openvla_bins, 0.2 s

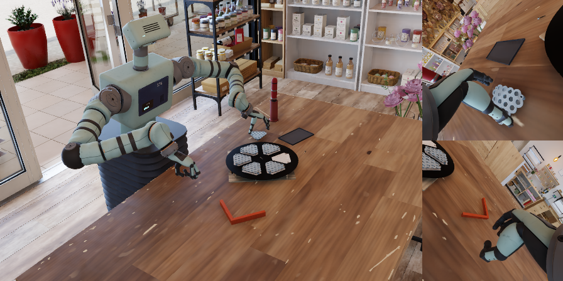R -84 137 1552, 7 87 48, 89 16 -42, 18, tips 14 18 91, 14 60 92, 5 36 62. L 231 -52 2087, 9 87 48, -94 24 -26, 81, tips 12 8 104, 18 -87 105, 4 -88 105. Base. Camera 1007, -7 -87 -48

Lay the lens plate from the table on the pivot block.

128 128 128 128 128 128 57 128 128 128 128 128 128 128 128 128 128 131 129 128 128 128 255 128 128 128 128 128 128 128 128 128 128 128 128
